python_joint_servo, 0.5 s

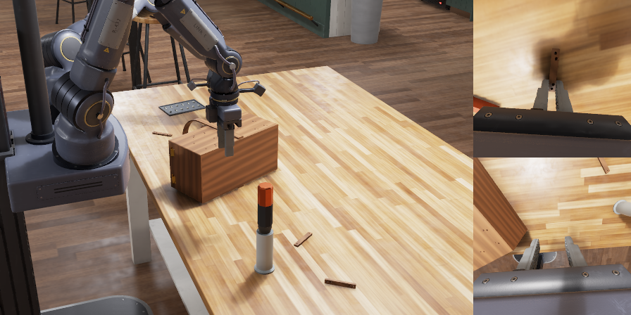R joints -24 26 -30 118 -12 39 5, 392 -231 971, 0 0 -100, 0 -100 0, 42. L joints 24 66 5 66 -33 45 -18, 565 363 772, 1 0 -100, 32 95 0, 11. Torso joints 580. Base. Camera -86 -1660 1673, 30 85 -44, 94 -34 -1
right.servo_j([-0.415, 0.448, -0.528, 2.055, -0.205, 0.677, 0.093])
right.gripper.move(0.042)
left.servo_j([0.418, 1.153, 0.084, 1.153, -0.571, 0.787, -0.311])
left.gripper.move(0.011)
torso.move(0.580)
base.move(0.000, 0.000, 0.000)

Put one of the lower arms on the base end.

right.servo_j([-0.044, 0.429, -0.251, 2.005, 0.281, 0.752, -0.394])
right.gripper.move(0.024)
left.servo_j([0.493, 1.038, 0.221, 1.247, -0.438, 0.861, -0.378])
left.gripper.move(0.000)
